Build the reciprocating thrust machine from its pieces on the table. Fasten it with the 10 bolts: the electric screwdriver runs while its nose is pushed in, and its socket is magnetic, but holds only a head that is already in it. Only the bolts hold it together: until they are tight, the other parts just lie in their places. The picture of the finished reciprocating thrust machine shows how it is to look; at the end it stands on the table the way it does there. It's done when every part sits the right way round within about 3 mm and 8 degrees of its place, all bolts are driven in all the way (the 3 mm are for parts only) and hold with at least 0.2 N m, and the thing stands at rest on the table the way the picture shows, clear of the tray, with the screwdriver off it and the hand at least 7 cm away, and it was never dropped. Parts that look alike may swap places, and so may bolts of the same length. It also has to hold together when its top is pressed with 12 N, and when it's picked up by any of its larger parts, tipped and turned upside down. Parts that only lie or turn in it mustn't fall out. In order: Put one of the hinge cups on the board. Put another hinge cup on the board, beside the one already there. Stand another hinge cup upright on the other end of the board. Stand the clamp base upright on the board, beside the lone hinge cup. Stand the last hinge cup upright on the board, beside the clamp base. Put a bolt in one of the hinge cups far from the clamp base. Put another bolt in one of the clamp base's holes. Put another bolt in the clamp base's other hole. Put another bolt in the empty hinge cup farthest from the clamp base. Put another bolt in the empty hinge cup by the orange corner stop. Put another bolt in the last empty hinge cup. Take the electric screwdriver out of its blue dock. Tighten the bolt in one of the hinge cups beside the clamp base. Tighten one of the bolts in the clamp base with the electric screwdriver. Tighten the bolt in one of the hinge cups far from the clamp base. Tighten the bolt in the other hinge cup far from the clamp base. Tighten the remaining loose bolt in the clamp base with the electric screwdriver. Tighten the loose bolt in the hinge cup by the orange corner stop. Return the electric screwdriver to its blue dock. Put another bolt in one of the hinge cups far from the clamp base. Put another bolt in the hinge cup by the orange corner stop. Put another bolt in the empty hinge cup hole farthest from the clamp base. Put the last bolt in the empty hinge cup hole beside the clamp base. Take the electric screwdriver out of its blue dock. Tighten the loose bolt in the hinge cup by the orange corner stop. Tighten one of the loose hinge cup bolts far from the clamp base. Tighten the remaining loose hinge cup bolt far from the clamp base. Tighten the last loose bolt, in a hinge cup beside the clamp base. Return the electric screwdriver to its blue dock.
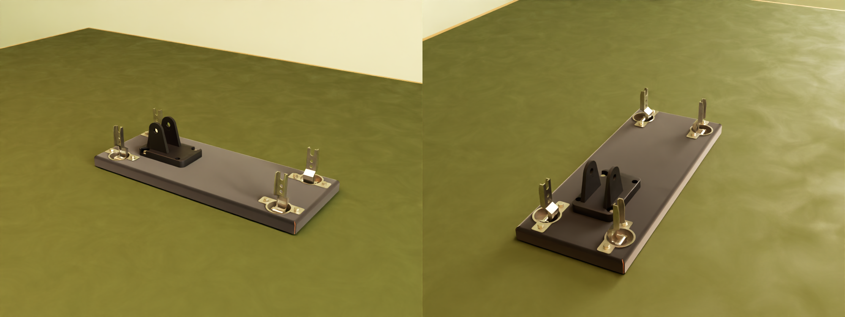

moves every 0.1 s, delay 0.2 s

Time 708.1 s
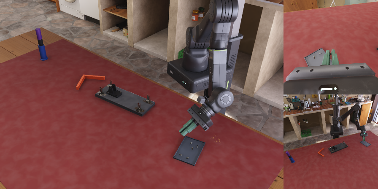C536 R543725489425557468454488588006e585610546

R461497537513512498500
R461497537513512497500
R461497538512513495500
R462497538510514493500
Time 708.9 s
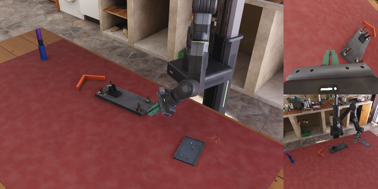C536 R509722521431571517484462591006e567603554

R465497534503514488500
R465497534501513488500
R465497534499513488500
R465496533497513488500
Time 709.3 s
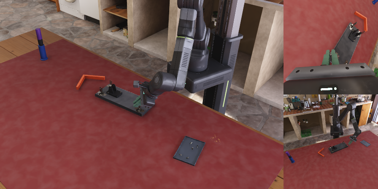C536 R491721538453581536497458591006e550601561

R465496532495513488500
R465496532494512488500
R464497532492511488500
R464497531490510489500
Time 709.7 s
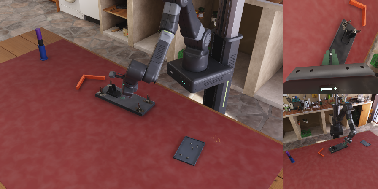C536 R477720550474589537506463593006e540600568

R464497531489509491500
R464497530488509492500
R463498529486508493500
R464499527486506494500
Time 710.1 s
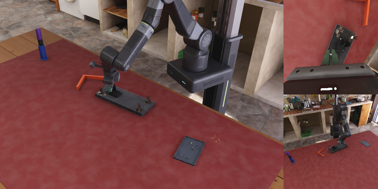C536 R461719564493597525516476596006e526600579

R469502524487505496500
R475506519490504498500
R484512513493502499500
R491518507495501500500
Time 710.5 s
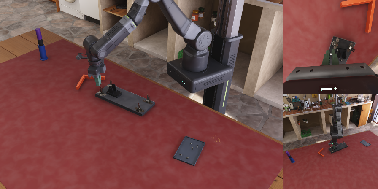C536 R446720575503600505523495597006e515602591

R496519503
R499517501
R501512500
R502508500
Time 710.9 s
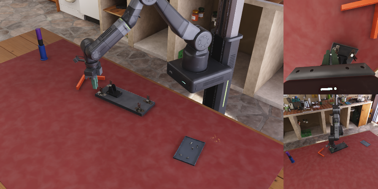C536 R442729578503600499525500597006e507608593

R501503500
hold
R501499500
hold
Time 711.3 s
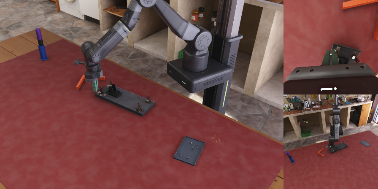C536 R442731578503600499525500597006e507609593

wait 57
R501500501
R502501504
R503502507
R504504512
R504506516
R504507514
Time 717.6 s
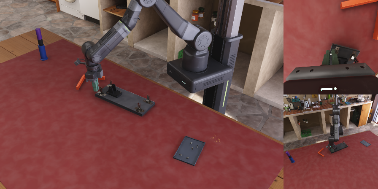C536 R443732579503600499525500597006e506609593

R503508509
R502507505
R501505502
R501503500
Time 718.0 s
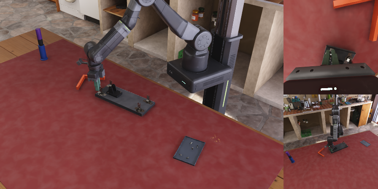C536 R444735585503600499525500597006e505609596

hold
R501501500
hold
R501501500
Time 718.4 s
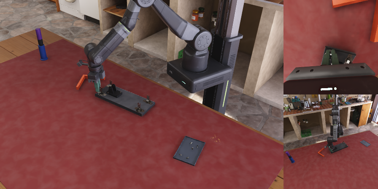C536 R444737585503600499525500597006e504610595

hold
R502500500
hold
R502499500
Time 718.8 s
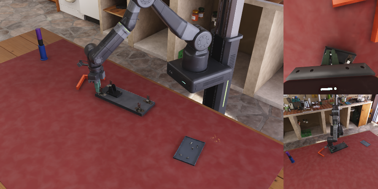C536 R444737585503600499525500597006e504610595

R502499500500500499500
R502500500499500495500
R501501500498500491500
R500502500497500489500
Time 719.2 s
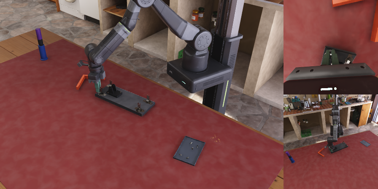C536 R445737585504600499525500597006e504610595

R499502501497500488500
R499503501497500488500
R499503501497500489500
R499503501498501492500
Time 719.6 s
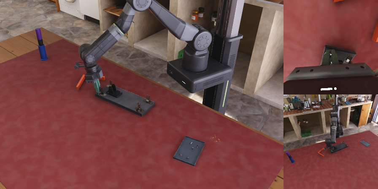C536 R445738585520598495525500597006e499615597

R499503501499500496500
R500503500499500499500
R500503500500500500500
hold
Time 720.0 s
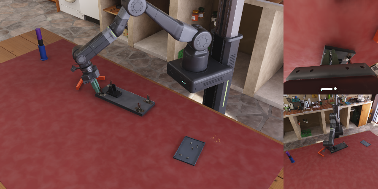C536 R444738585533594492525500597006e494621598

hold
hold
hold
hold
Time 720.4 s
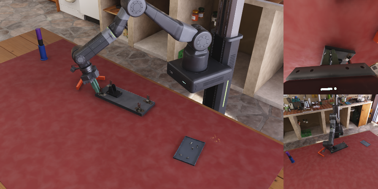C536 R444738585534594492525500597006e494622598

hold
hold
R501501501501500503500
R501500501501500506500
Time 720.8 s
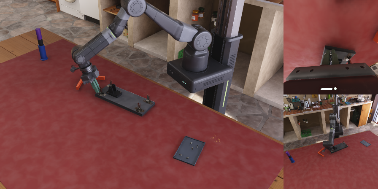C536 R444738585534594492525500597006e494622598

R501498501502500510500
R501495500504500514500
R501496500505500516500
R501498500504500516500
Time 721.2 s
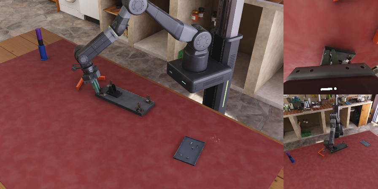C536 R444738585523597494525500597006e499616597

R501499500502500511500
R501500500501500506500
R500501500
R501501500
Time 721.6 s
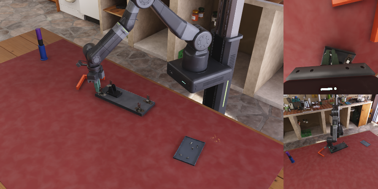C536 R444737585505600499525500597006e504610596

hold
hold
R502500500
hold
